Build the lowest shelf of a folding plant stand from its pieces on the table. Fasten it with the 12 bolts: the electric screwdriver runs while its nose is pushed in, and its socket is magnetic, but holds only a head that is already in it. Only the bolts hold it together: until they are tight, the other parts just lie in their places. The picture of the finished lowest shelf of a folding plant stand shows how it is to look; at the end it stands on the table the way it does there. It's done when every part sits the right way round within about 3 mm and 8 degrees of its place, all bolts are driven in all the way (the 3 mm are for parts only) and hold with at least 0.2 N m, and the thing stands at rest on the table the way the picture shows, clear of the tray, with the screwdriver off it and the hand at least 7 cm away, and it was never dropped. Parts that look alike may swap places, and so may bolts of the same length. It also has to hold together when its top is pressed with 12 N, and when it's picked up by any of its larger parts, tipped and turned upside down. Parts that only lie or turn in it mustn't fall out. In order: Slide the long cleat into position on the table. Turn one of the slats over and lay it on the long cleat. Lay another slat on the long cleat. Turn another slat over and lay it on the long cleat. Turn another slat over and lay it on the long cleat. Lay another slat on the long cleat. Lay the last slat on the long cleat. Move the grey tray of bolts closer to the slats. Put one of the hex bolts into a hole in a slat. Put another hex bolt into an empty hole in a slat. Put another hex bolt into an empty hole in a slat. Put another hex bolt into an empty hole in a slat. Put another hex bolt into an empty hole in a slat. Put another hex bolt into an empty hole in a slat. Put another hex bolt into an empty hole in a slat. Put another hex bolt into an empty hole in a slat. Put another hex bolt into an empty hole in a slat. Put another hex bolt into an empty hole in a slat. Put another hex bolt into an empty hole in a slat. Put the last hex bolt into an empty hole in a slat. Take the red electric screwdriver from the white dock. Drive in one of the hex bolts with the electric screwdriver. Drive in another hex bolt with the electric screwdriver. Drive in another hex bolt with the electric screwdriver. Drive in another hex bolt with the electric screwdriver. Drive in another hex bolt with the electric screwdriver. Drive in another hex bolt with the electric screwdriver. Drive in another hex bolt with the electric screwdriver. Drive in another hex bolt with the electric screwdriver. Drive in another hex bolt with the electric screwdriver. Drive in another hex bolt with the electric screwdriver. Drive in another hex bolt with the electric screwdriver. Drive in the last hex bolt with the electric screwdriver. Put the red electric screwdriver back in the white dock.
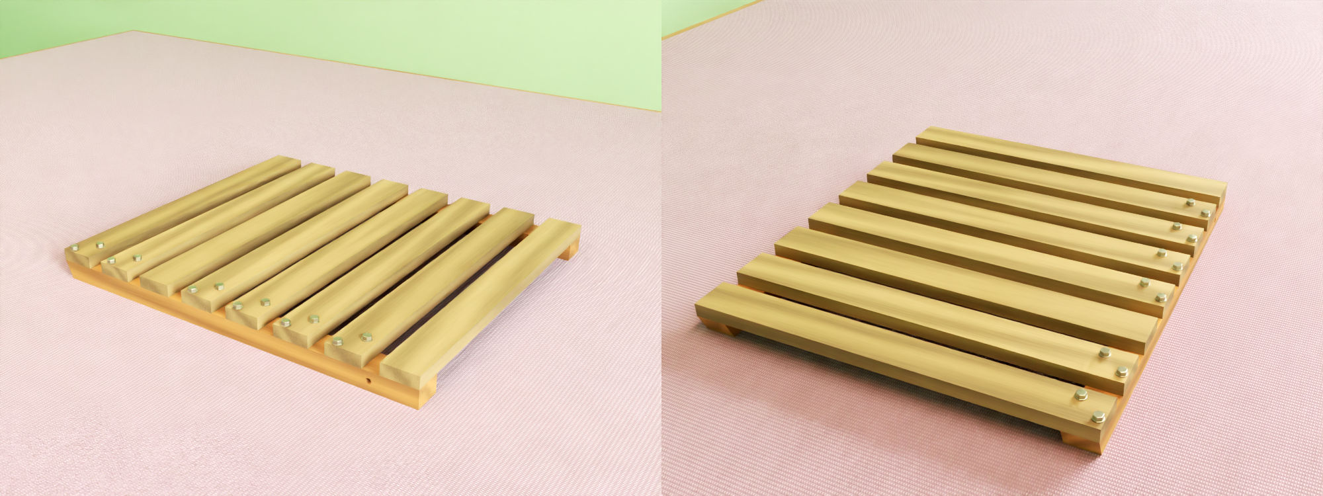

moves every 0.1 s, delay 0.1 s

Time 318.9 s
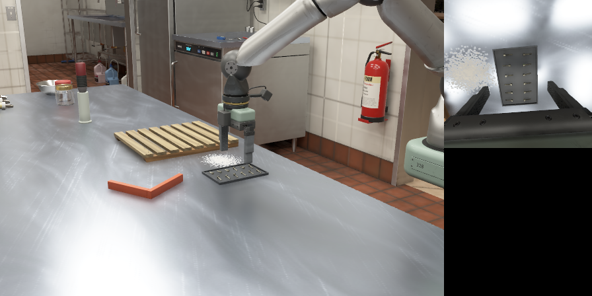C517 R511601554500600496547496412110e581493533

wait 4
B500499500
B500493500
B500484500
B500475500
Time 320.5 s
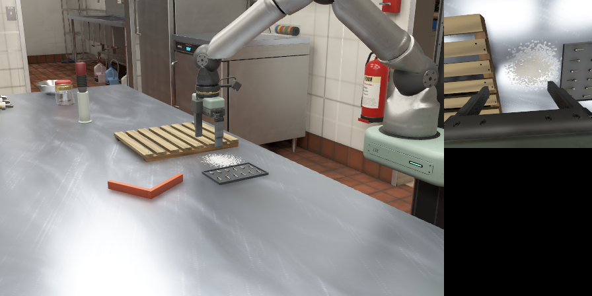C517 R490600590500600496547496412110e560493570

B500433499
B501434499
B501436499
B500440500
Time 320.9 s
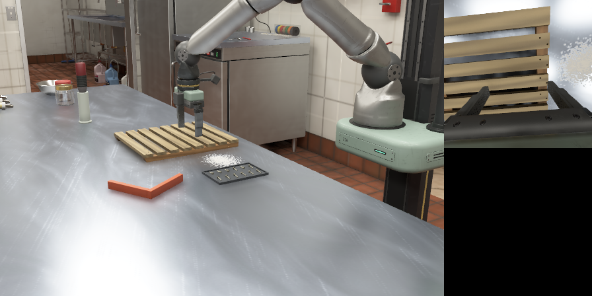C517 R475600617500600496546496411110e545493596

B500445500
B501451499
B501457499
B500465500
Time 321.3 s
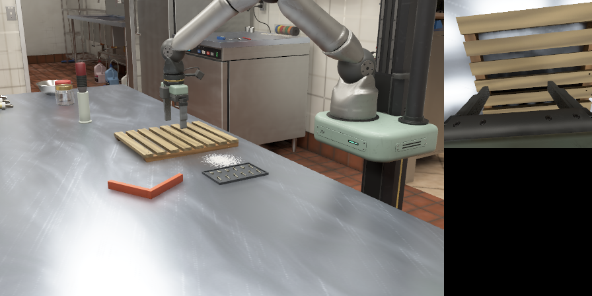C517 R464601636500600496546496411110e532493617

B500474500
B500483500
B500492500
hold
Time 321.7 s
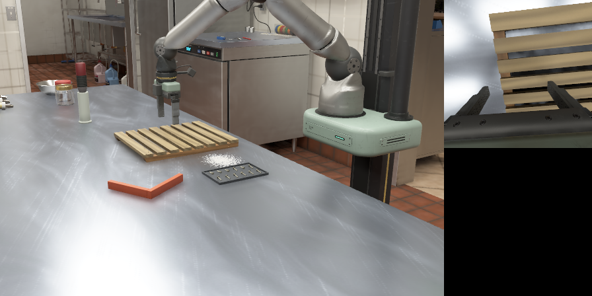C517 R457601649500600496546496411110e526493628

hold
hold
hold
hold
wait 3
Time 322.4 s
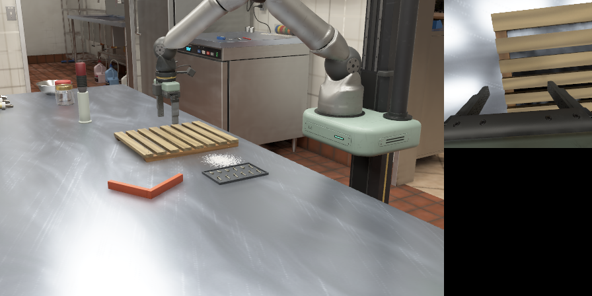C517 R457601650500600496546496411110e526493629

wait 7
R502500496501498499460
R506501489502495498460
R510501480503491496460
R514501472504487494460
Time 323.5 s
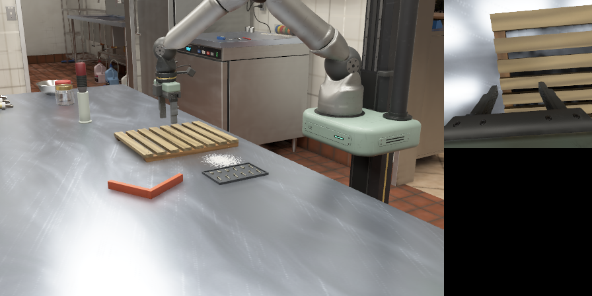C517 R457601649501600497548497412076e527493627

R516501466505485493460
R516501465506485494483
R516501465506484494500
R517501464506484494500
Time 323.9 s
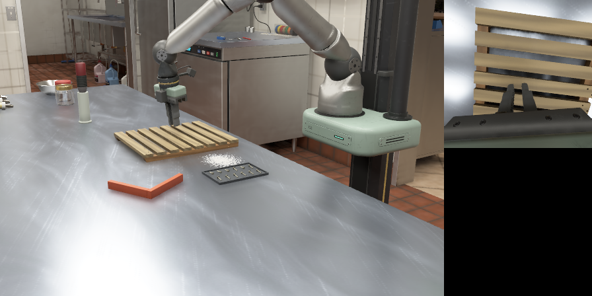C517 R465601635510599506567498425014e531493619

R517501464507484494500e513505472
R517502465508484495500
R517502465508485495500
R517501465508485496500
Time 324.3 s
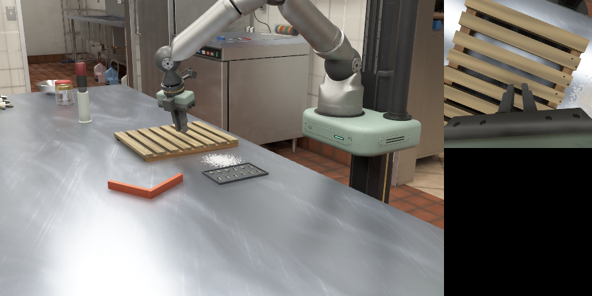C517 R473601620516597520583498444014e536495607

R517501465508484496500
R517499465508484497500
R517499465508484497500
R516499464508484498500e520509475
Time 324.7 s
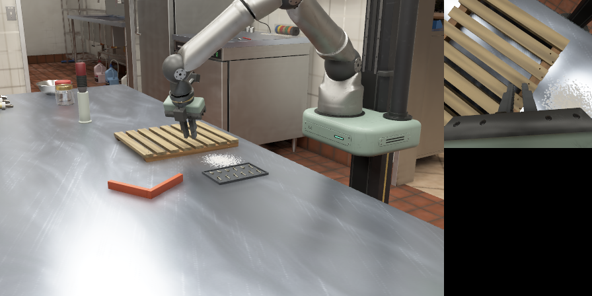C517 R480601605514592536594499465014e543497597

R516500464509484498500
R516499463509484499500
R516499464509485500500
R516499463509485500500
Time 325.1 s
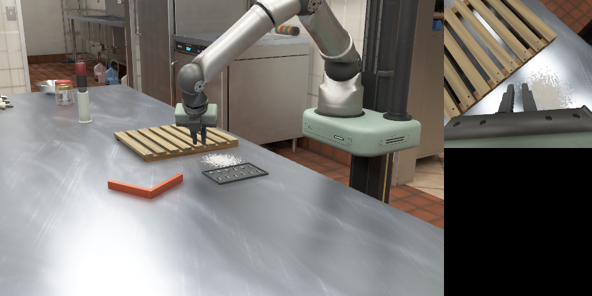C517 R487600590506586550599499489014e552501586

R516499462509484500500
R516499463508484501500
R517501464508484502500
R518504464509484502500e526517479
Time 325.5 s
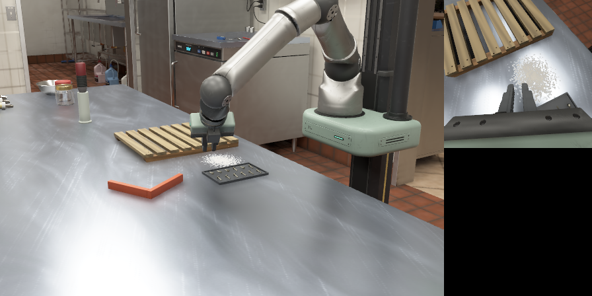C517 R494599574492579561599500514014e561506577

R518507464508485503500
R517510465508485503500
R514511470507487503500
R511509477505490502500
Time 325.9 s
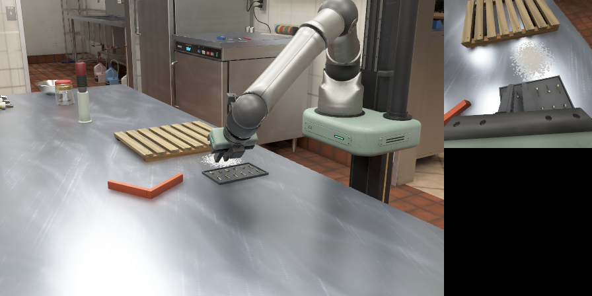C517 R501602559473570567593500537014e572514569

R507505487503494501500
R503502494
hold
hold
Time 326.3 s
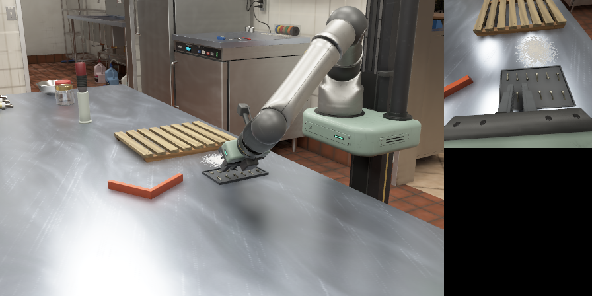C517 R504605552465566567589500546014e576519566

hold
hold
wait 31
R499500501500500500503
R496500506500499500500
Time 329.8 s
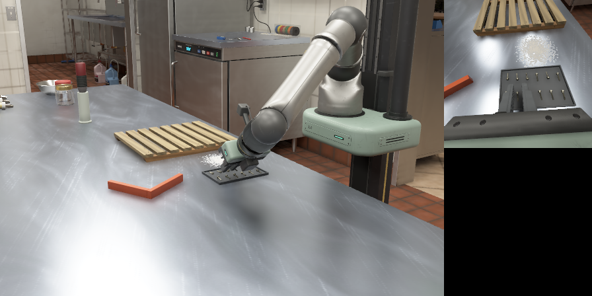C517 R504605552465566567589500546014e576519566

R493502511500497500497
R491503514499496500500
R491504514500497500500
R493505511500498500500
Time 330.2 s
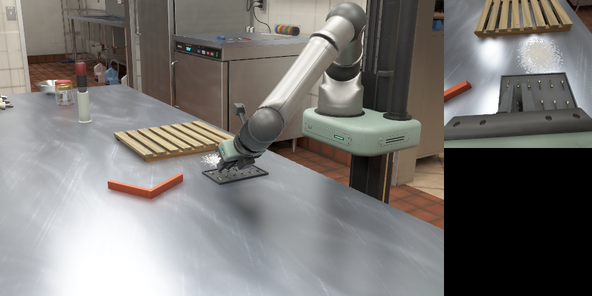C517 R501605557463566565587501549012e576516567

R496507507
R498506504
R498507502
hold
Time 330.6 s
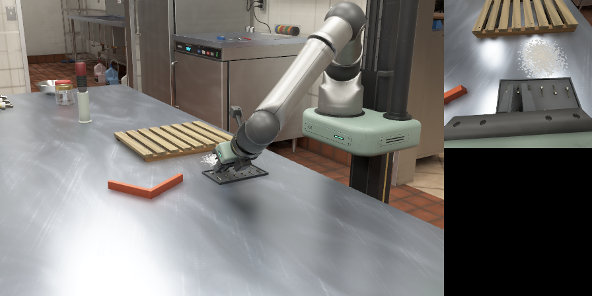C517 R499608560462566565586500550012e575516567

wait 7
R500502500500500500488
hold
hold
hold
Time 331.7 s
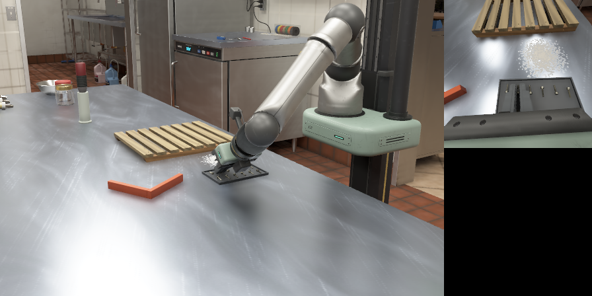C517 R499609560462565565586500550006e575517567

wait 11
R500500500
R499493501499500500500
R497485503497500499500
R489481506493501496500e493478513
R480481510489501493500
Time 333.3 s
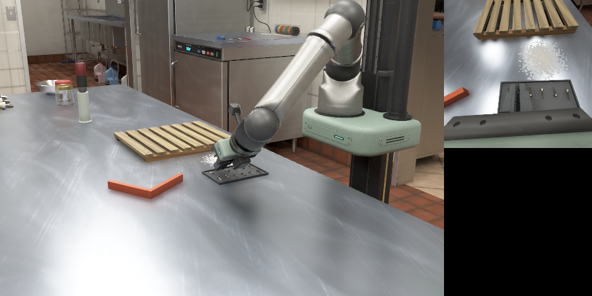C517 R498606561462567564586501550006e575514568

R474484513487501491500
R473487513486501491500
R473494512485501491500
R473498512485500491500
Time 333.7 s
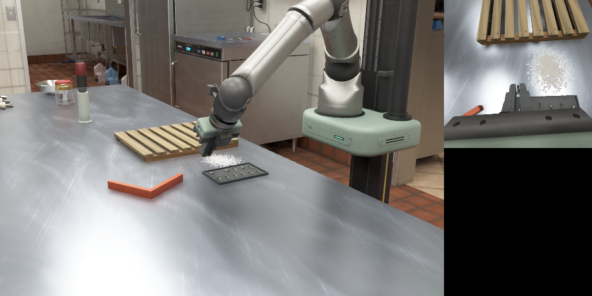C517 R488599566472582550587500549006e565502578

R473499513485500491500
R473498513485501491500
R473499513485501491500
R473500512485501491500
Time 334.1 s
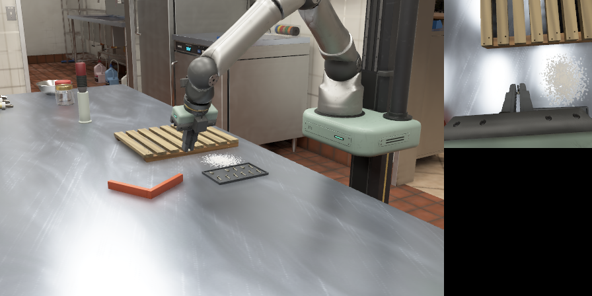C517 R476599572485594531587498548006e551497591

R473499512485501491500
R473499513485501491500
R473500513485501491500
R473500512485501491500
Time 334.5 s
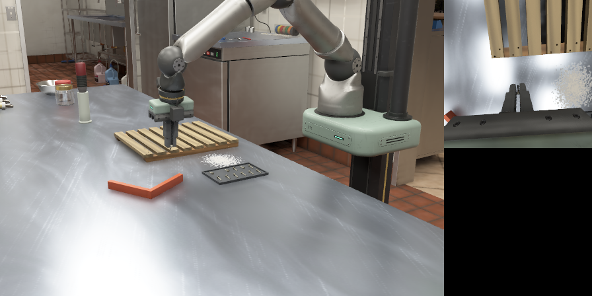C517 R464599577498600509588497548006e536497605

R473500512484500492500
R475501513485500492500
R479502512487501493500
R483503509490501494500
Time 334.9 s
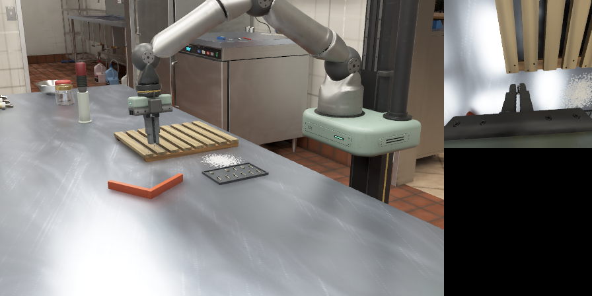C517 R452599583512598486588496548006e522504619

R490506506494501496500
R496510503
R500507500
hold
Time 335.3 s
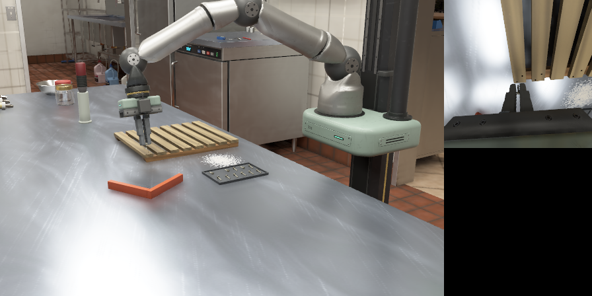C517 R448602585517596476588496547006e516510624

R500500500
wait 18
R500501500
R499503500
R498504500
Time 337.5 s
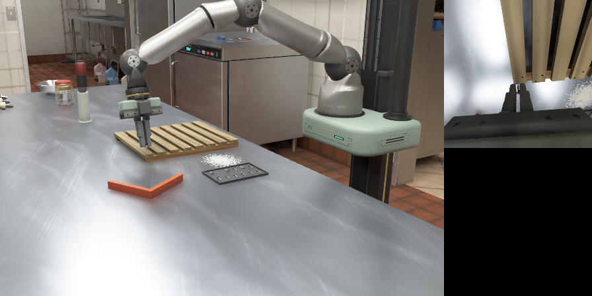C517 R448603585517596476588496547006e516510624

R499504499
R500504499
R500504500
R500503500
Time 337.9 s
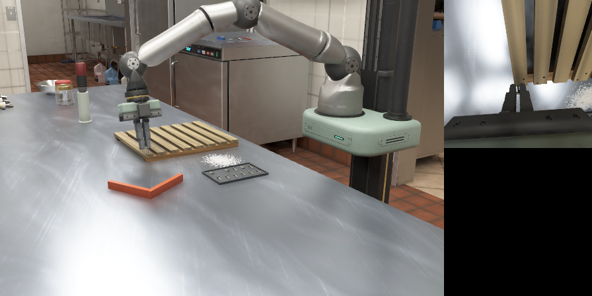C517 R447604585517596476588496547006e515512624

hold
R501501499
hold
R501502499497500499500e499502500
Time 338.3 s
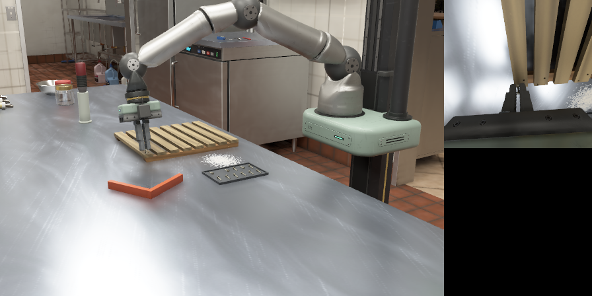C517 R447605585517596476588496547006e515512624

R500502499493500496500
R500501501489500494500
R499501501487500493500
R500500501489500493500
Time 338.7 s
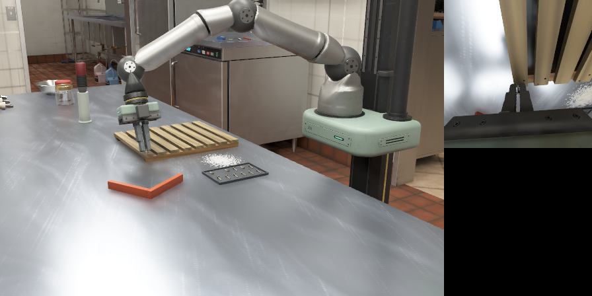C517 R447606585523591465588496548006e513514627

R500501501494500496500
hold
hold
hold
hold
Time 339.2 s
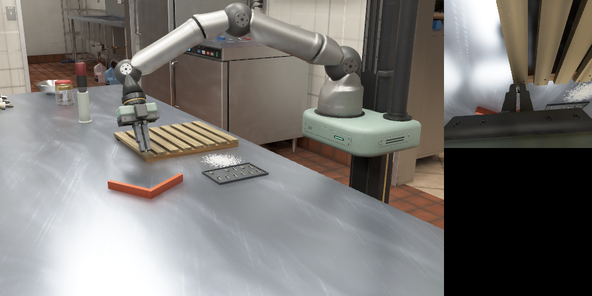C517 R447606585528587458588495548006e510518632

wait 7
R500500500500500500515
R500500500500500500508
hold
hold
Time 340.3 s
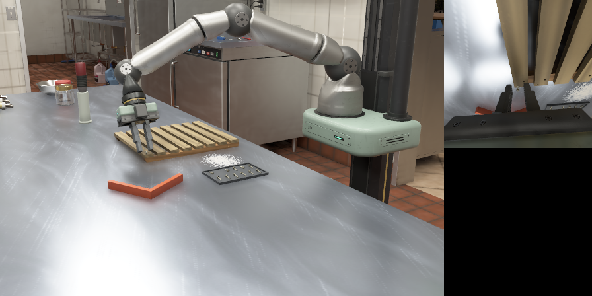C517 R447606585528587458588495548014e510518632

R500497500
R500489500
R503485498502500502500
R511487492507500505500
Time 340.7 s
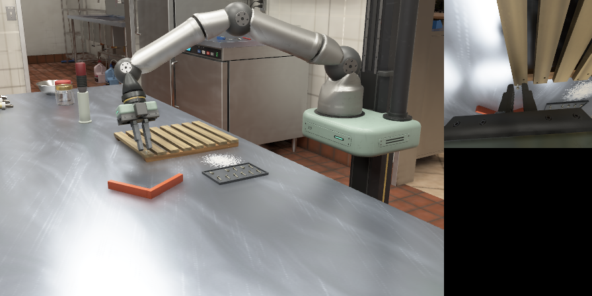C517 R447604585528587458588495548014e511517632

R518492487512500507500
R521498486515500508500
R522503486516500508500
R523503486515500508500
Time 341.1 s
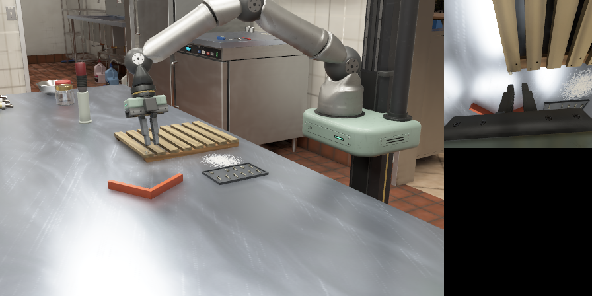C517 R454600581519594472588496547014e519505624

R523503486515500508500
R522502486516500509500
R522502484516500509500
R522502484515500509500
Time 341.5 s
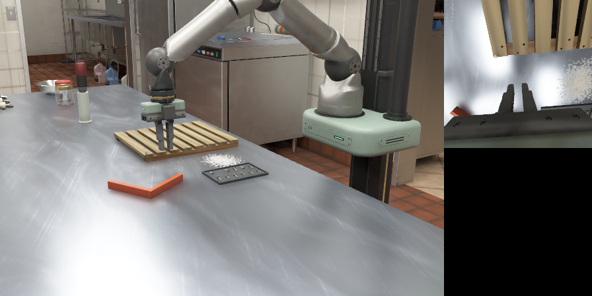C517 R464601574506600495589497546014e531499610

R522502484515500509500
R523502484516500508500
R523501484516500508500e531507464
R522500485515500508500
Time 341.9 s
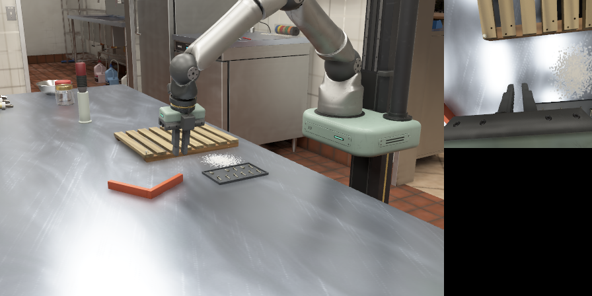C517 R474602567493598518589498546014e544498595

R522499485515500508500
R521499484516500509500
R522500483516500509500
R523502484515500509500
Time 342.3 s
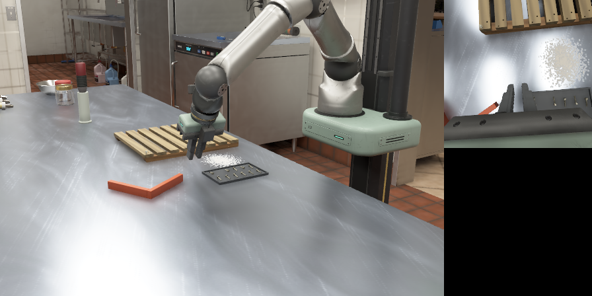C517 R484601561481589540589499545014e557503581

R523504485515500508500
R522507485515500508500
R519510486513500507500
R515510490510500506500
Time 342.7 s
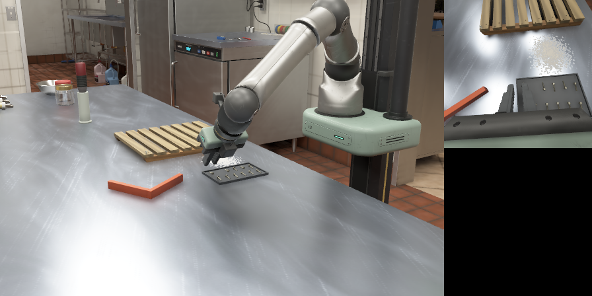C517 R494602553470575559589500545014e567514570

R510507494507500504500
R505503497
R501500500501500500500
R500500501
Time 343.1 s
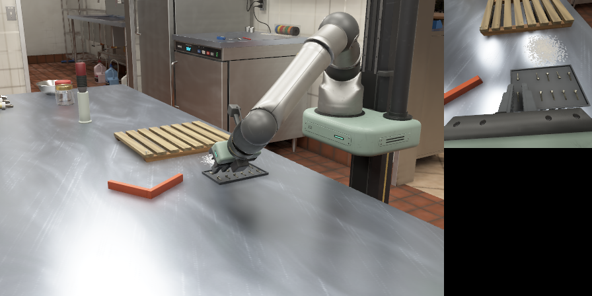C517 R499605550465566567589501545014e571522566

hold
hold
hold
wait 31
R497500503
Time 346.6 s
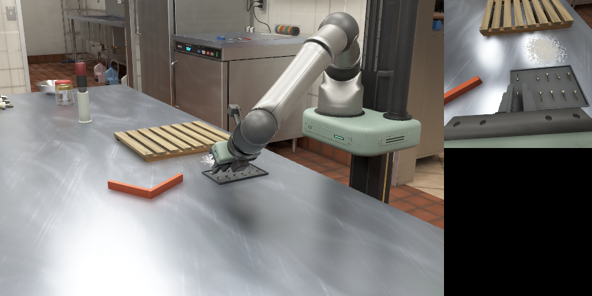C517 R499605550466566567589500545014e571522566

R494501509
R492501513500499500500
R492502513e502496501
R493503512
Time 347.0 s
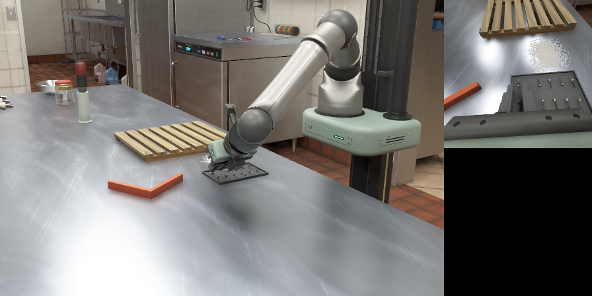C517 R496605554465566567589500546014e571521567

R496505508
R497505505
R499506503
R499504502
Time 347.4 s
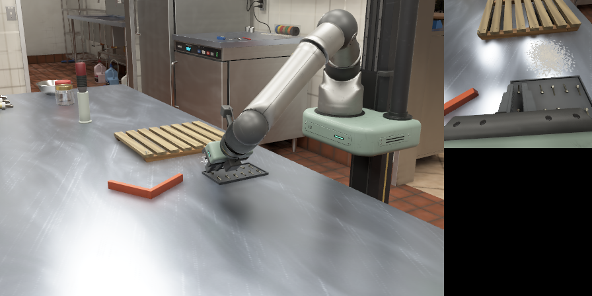C517 R494607557465566567589501546014e570521567

R500502501
hold
R500500500500500500495
hold
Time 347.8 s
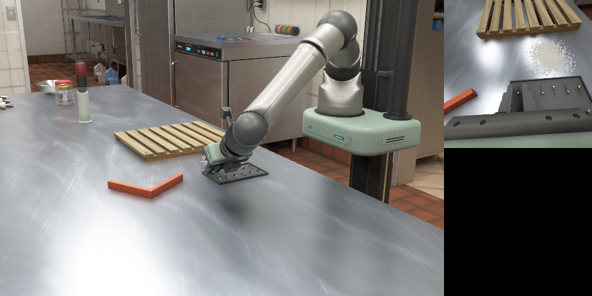C517 R494608558465566567589501546014e570521566

R501501501
hold
hold
hold
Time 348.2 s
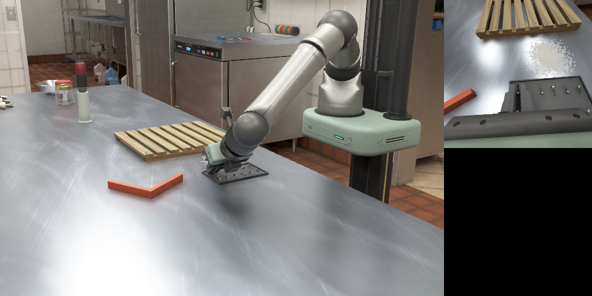C517 R494608558465566567589501546008e570521566

R500501500
R500502500
R500503499
hold
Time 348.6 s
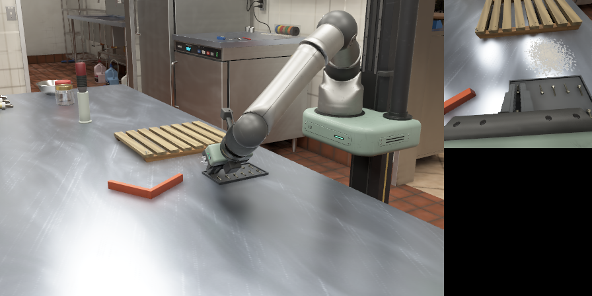C517 R494609558465566567589500546008e570521566

hold
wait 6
R501501501500500500492
hold
R500501500
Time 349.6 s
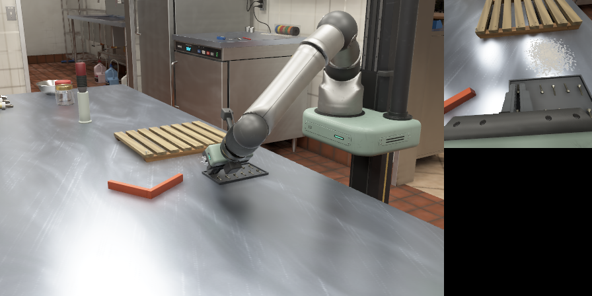C517 R494609558465566567589501546006e570522566

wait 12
R500498500
R499490501499500500500
R495483504496500498500
R487480509492500495500
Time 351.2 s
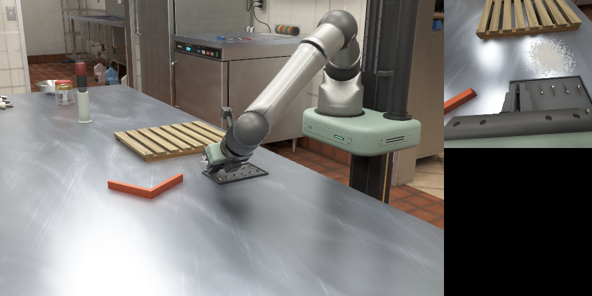C517 R494607558465566566589501546006e571520567

R480482514488500493500
R477486516485500491500
R477490516485500491500
R476494516485500491500
